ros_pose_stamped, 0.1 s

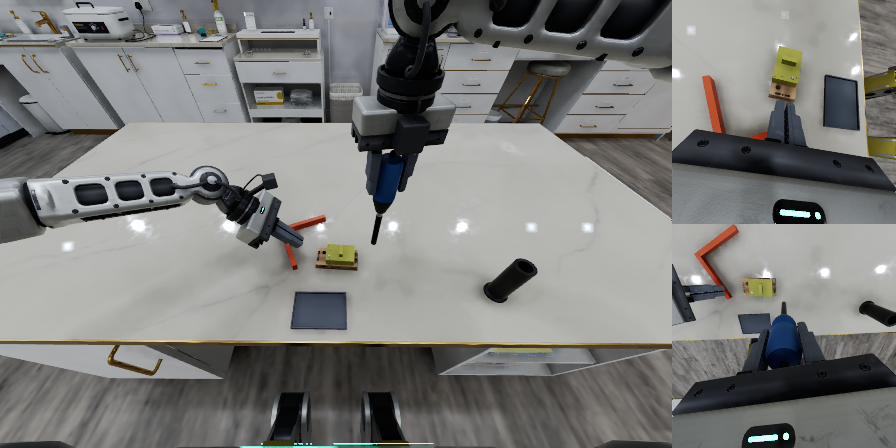R 399 -79 1023, 1 0 -100, 17 -99 0, 37. L 435 90 834, -5 -70 -72, -100 7 0, 2. Base. Head 0 48. Camera 119 0 1240, 67 0 -74, 0 -100 0
right_pose: {position: {x: 0.3995, y: -0.0788, z: 1.0228}, orientation: {x: -0.996, y: -0.086, z: -0.004, w: 0.002}}
right_gripper: {position: 0.0374}
left_pose: {position: {x: 0.4345, y: 0.0896, z: 0.8336}, orientation: {x: 0.632, y: -0.677, z: 0.256, w: 0.275}}
left_gripper: {position: 0.0025}
base: {forward: 0.0000, left: 0.0000, turn_left: 0.000}
head: {pan: -0.001, tilt: 0.837}

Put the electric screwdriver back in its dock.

right_pose: {position: {x: 0.3896, y: -0.1288, z: 1.0268}, orientation: {x: -0.999, y: -0.047, z: 0.000, w: 0.002}}
right_gripper: {position: 0.0274}
left_pose: {position: {x: 0.4344, y: 0.1091, z: 0.8498}, orientation: {x: 0.650, y: -0.697, z: 0.208, w: 0.219}}
left_gripper: {position: 0.0062}
head: {pan: -0.001, tilt: 0.835}
